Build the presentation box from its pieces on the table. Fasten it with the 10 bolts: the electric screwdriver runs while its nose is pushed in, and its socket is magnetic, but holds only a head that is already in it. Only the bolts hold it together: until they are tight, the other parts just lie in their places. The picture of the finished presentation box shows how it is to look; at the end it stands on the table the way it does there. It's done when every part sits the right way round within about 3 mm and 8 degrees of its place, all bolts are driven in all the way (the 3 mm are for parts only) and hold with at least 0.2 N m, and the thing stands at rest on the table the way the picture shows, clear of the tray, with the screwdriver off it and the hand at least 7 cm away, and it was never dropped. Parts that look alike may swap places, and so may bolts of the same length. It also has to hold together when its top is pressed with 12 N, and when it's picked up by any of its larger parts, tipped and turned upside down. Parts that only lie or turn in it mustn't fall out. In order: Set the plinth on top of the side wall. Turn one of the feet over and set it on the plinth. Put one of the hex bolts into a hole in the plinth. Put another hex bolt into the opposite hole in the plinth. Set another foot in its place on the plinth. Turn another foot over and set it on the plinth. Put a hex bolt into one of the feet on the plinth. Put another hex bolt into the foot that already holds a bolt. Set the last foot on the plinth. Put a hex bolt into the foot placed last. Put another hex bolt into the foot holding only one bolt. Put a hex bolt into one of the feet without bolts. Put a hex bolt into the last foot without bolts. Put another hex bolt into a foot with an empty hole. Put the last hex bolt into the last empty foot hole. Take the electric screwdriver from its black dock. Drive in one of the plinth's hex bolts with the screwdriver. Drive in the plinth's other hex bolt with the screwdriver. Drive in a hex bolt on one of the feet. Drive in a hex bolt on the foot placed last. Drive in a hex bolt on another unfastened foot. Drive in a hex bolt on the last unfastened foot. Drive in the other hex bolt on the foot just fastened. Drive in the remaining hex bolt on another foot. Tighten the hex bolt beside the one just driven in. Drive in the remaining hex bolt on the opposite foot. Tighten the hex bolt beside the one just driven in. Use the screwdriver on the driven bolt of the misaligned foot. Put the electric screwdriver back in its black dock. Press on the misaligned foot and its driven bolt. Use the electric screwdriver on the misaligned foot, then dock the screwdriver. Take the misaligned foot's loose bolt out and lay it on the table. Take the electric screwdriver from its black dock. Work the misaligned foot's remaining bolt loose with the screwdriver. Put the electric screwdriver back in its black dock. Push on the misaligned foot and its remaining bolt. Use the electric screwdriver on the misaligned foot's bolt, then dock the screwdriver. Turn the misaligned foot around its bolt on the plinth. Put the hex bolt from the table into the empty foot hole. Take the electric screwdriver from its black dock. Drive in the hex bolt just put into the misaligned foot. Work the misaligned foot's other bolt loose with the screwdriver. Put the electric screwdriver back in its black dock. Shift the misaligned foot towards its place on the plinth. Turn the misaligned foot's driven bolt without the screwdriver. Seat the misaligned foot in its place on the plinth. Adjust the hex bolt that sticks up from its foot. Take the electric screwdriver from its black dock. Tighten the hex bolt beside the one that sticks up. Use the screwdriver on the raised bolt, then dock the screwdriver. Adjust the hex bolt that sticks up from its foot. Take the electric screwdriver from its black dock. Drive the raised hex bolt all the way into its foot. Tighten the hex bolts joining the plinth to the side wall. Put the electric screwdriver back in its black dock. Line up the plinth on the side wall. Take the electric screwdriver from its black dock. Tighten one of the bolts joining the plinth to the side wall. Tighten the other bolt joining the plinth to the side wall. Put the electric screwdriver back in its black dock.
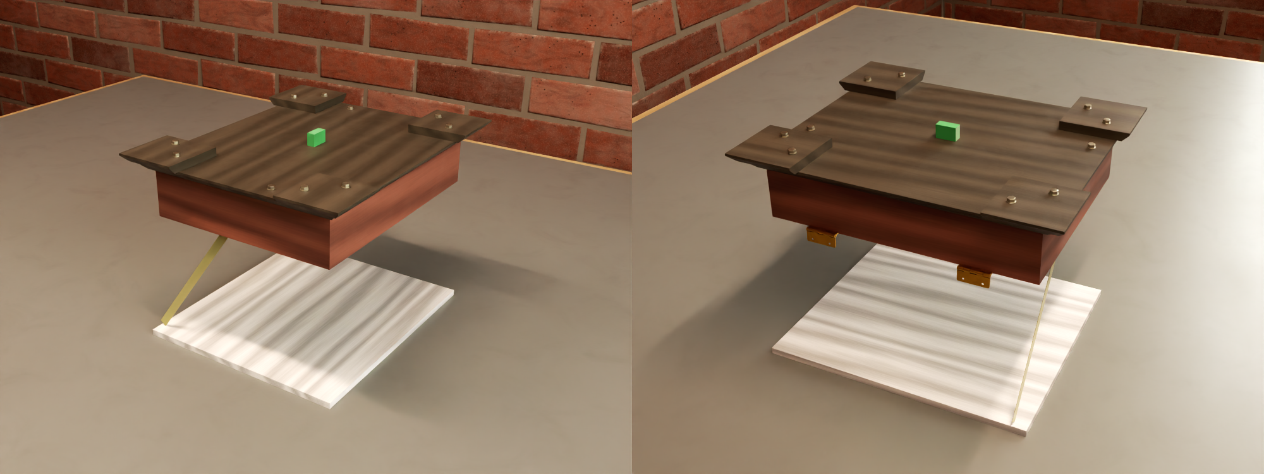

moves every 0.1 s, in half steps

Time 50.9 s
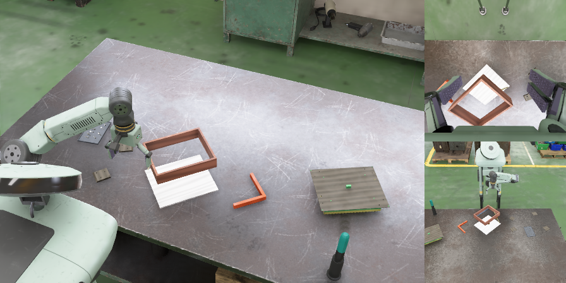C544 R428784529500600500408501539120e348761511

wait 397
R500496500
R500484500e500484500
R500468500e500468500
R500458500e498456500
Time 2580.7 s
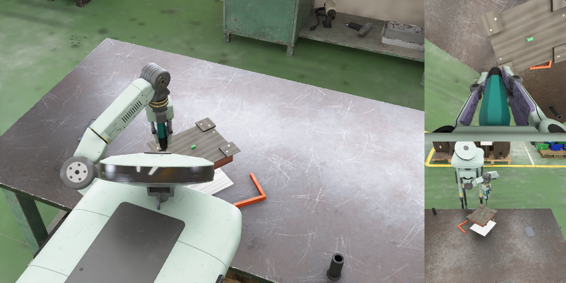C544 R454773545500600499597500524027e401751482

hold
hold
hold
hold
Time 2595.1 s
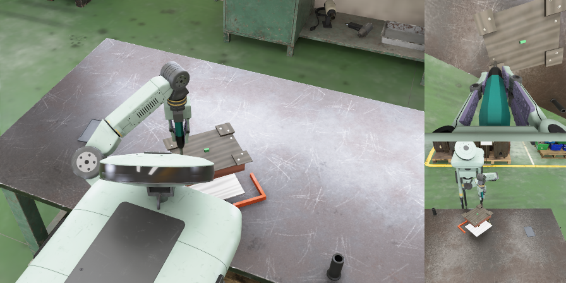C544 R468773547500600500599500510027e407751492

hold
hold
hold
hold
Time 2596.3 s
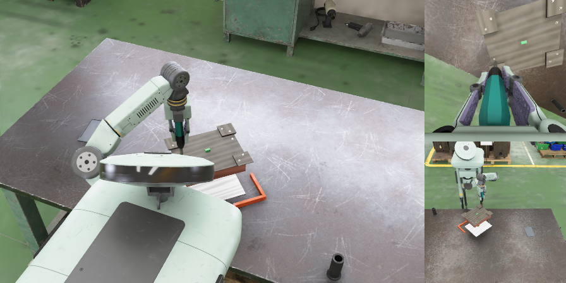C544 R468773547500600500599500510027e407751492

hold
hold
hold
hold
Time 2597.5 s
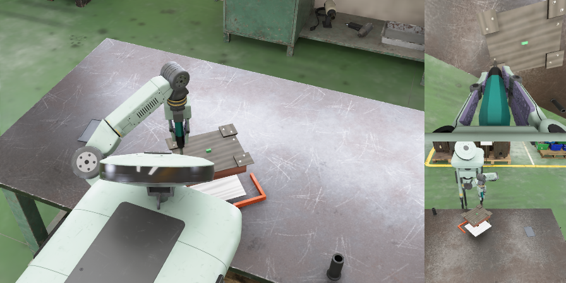C544 R468773547500600500599500510027e407751492

hold
hold
hold
hold
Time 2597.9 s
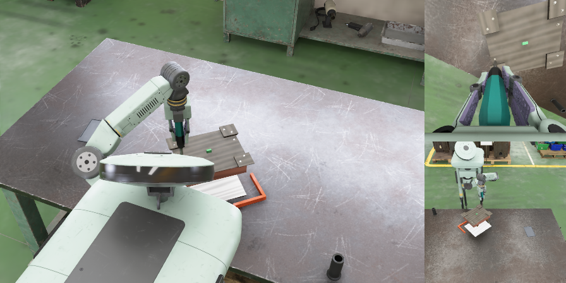C544 R468773547500600500599500510027e407751492

hold
hold
hold
hold
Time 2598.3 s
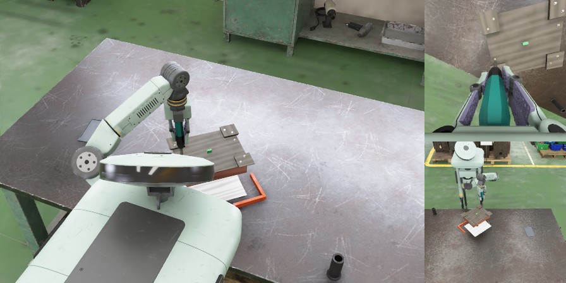C544 R468773547500600500599500510027e407751492

hold
hold
hold
hold
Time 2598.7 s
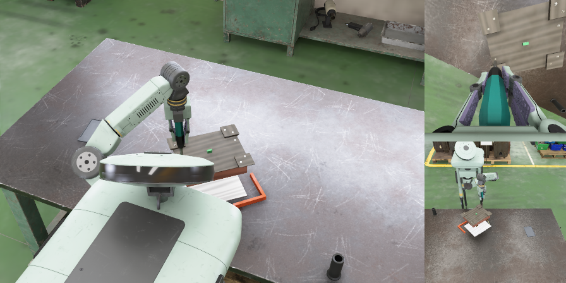C544 R468773547500600500599500510027e407751492

hold
hold
hold
hold
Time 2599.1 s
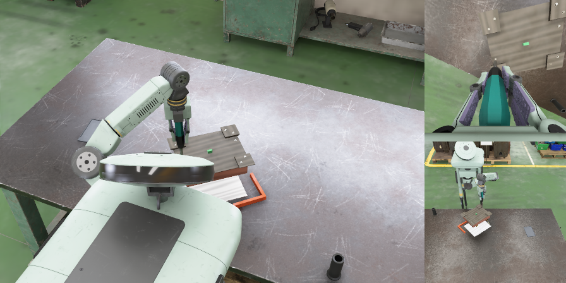C544 R468773547500600500599500510027e407751492

hold
hold
hold
hold
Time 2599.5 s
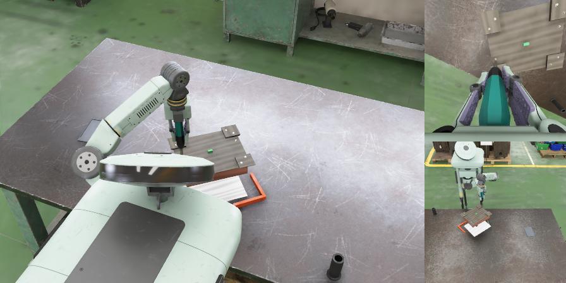C544 R468773547500600500599500510027e407751492

hold
hold
R500500500500504500500
R503502504500518500500
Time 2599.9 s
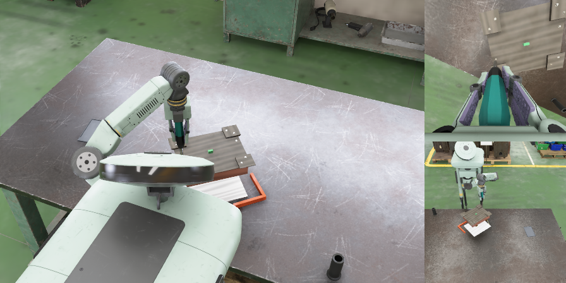C544 R468774547500600500600500508027e407751492

R503504508498534500500e506492499
R504508510498530500500
R501508508
R501508504502502500500
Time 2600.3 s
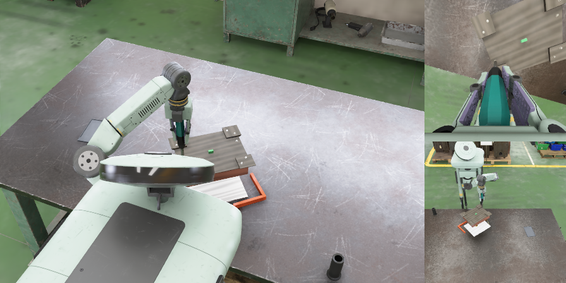C544 R469775549500600499600500492027e408750493

R500508502
R500508500
hold
R500502500
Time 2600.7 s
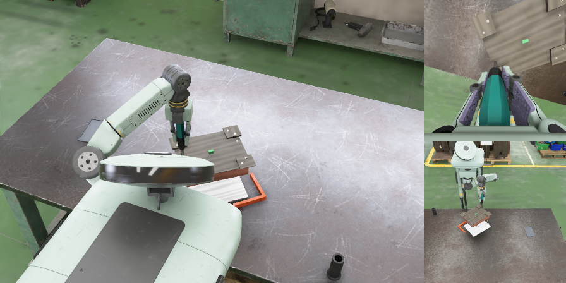C544 R469777549500600500600500492027e407751493

R502502500
R502502500
R500502500
R500502500
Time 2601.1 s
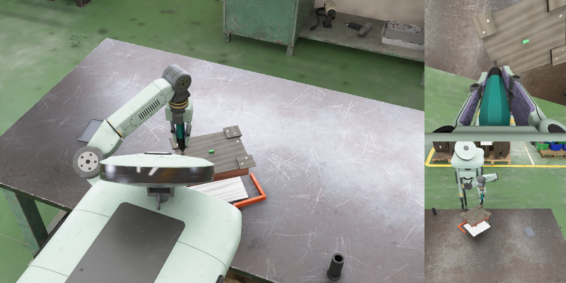C544 R469778549500600500600500492027e407752493

hold
R500500500
R500500500
hold
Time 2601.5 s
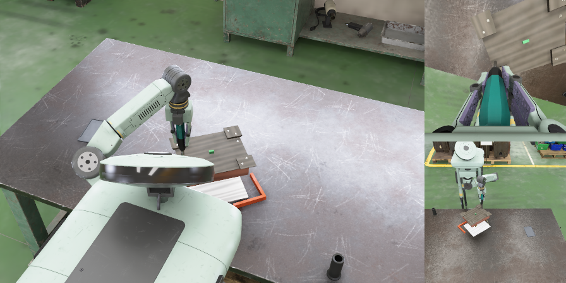C544 R469778549500600500600500492027e407752493

hold
R502500500
hold
R504500499
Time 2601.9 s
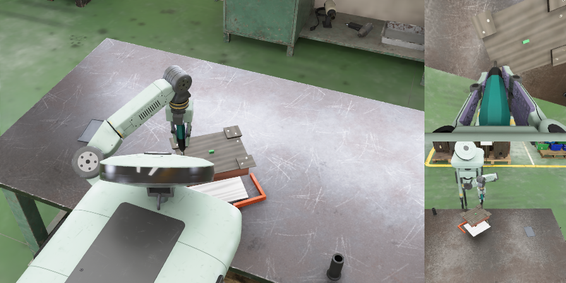C544 R469778549500600500600500492027e407752493

hold
hold
hold
R500500500
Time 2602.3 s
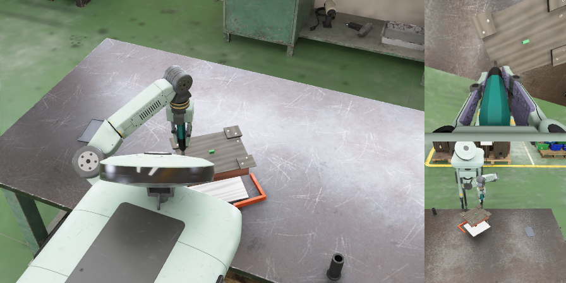C544 R469778549499600500600501492027e407751493

hold
hold
hold
hold
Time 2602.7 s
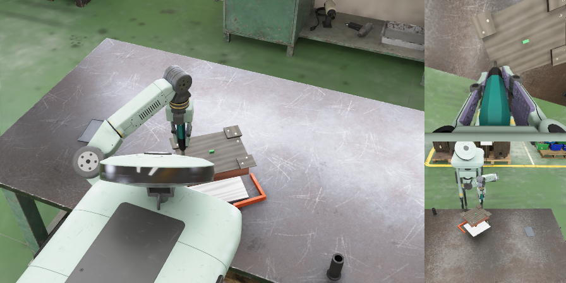C544 R469778549500600500600500492027e407752493

hold
hold
hold
hold
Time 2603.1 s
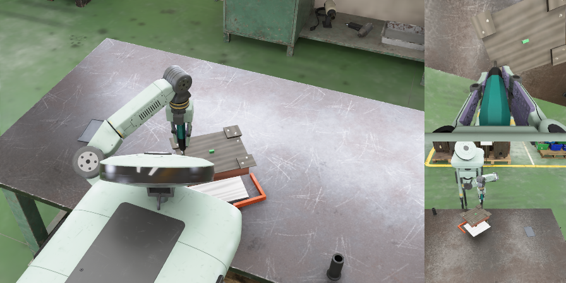C544 R469778549500600500600500492027e407752493

hold
R500500500498500500500
hold
hold
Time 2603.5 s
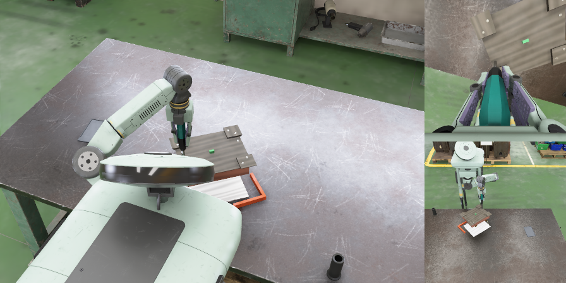C544 R469778549500600500600500492027e407752493

hold
R500500498
hold
hold
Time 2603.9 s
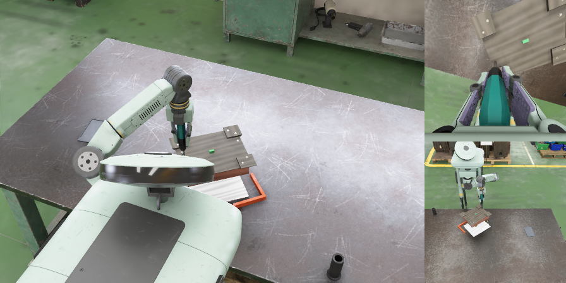C544 R469778549500600500600500492027e407752493

hold
hold
hold
hold
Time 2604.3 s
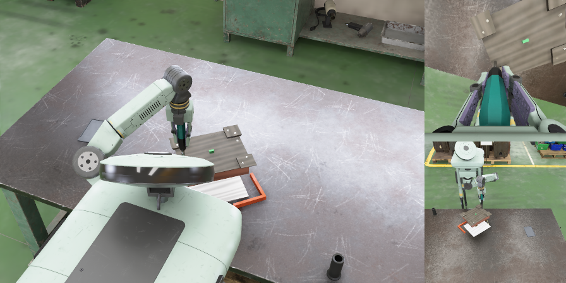C544 R469778549500600500600500492027e407752493

hold
hold
hold
hold
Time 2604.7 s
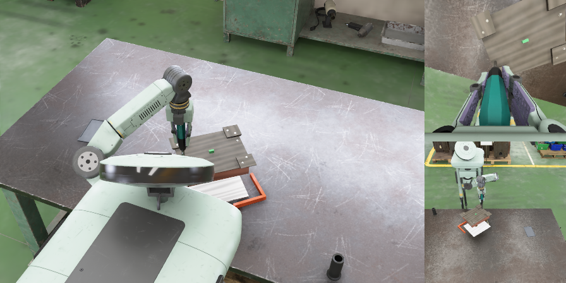C544 R469778549500600500600500492027e407752493

hold
hold
hold
hold
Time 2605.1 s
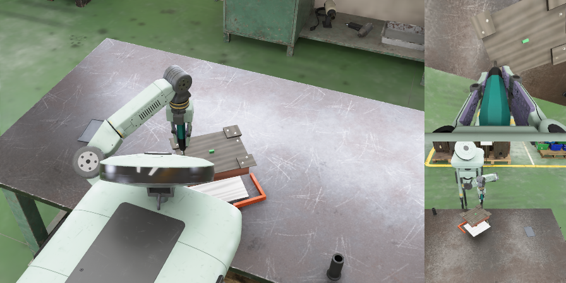C544 R469778549500600500600500492027e407752493

hold
hold
hold
hold
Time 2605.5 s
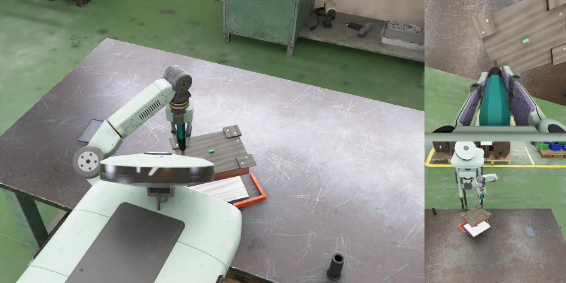C544 R469778549500600500600500492027e407752493

hold
hold
hold
hold
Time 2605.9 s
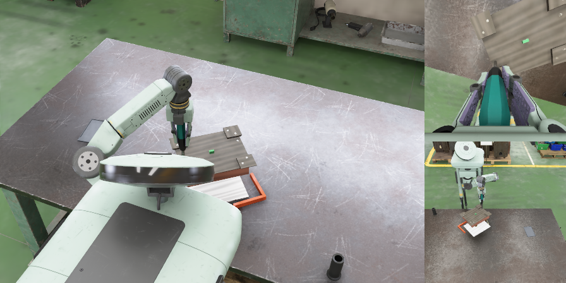C544 R469778549500600500600500492027e407752493

hold
hold
hold
hold
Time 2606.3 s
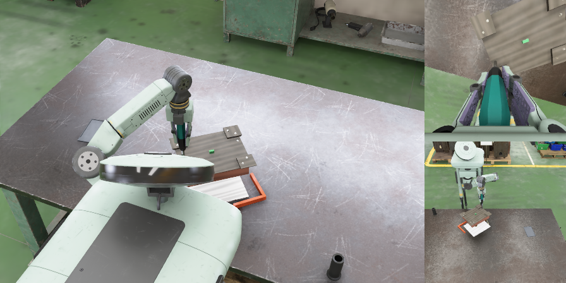C544 R469778549500600500600500492027e407752493

hold
hold
hold
hold
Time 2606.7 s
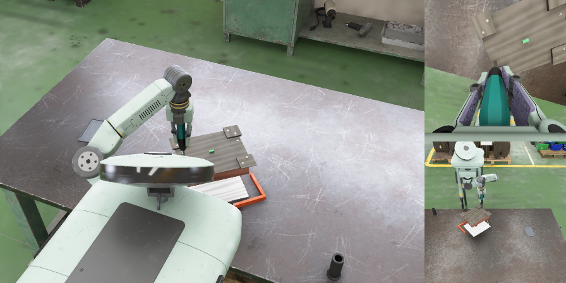C544 R469778549500600500600500492027e407752493

hold
hold
hold
hold
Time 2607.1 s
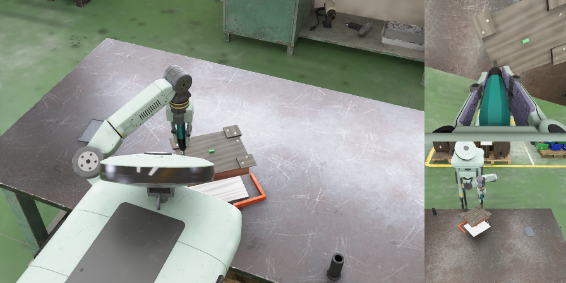C544 R469778549500600500600500492027e407752493

hold
hold
hold
hold
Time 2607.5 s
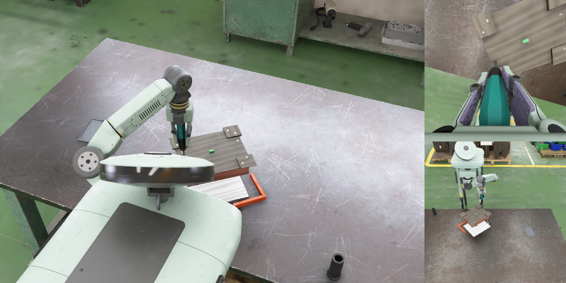C544 R469778549500600500600500492027e407752493

hold
hold
hold
hold
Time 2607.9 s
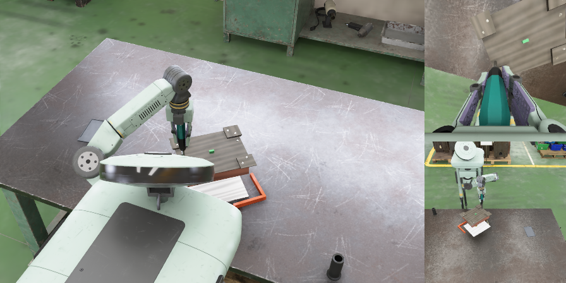C544 R469778549500600500600500492027e407752493

hold
hold
hold
hold
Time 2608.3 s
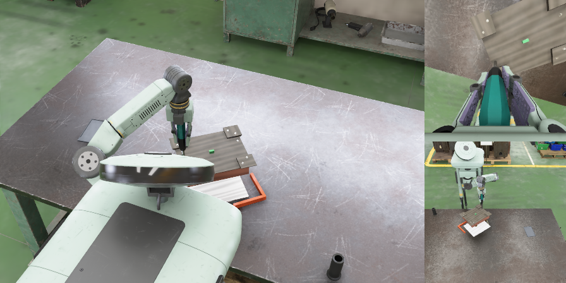C544 R469778549500600500600500492027e407752493

hold
hold
hold
hold
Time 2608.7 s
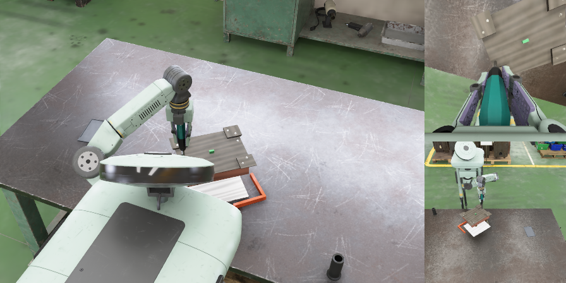C544 R469778549500600500600500492027e407752493

hold
hold
hold
hold
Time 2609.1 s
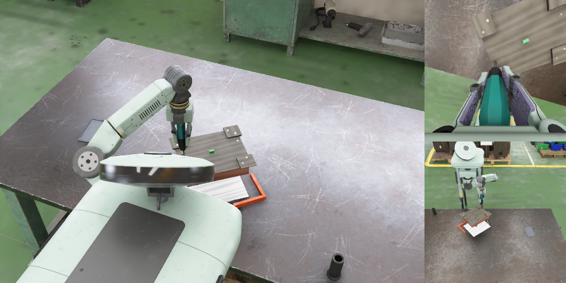C544 R469778549500600500600500492027e407752493

hold
hold
hold
hold
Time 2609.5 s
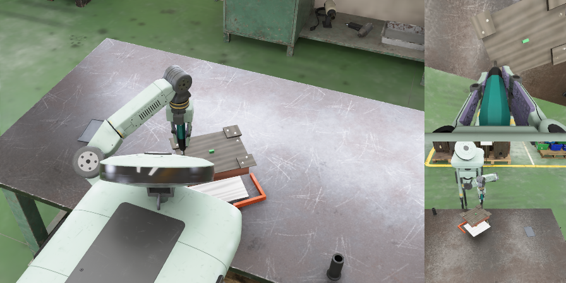C544 R469778549500600500600500492027e407752493

hold
hold
hold
hold
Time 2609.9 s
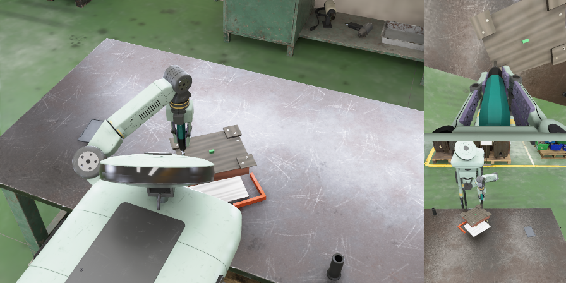C544 R469778549500600500600500492027e407752493

hold
hold
hold
hold
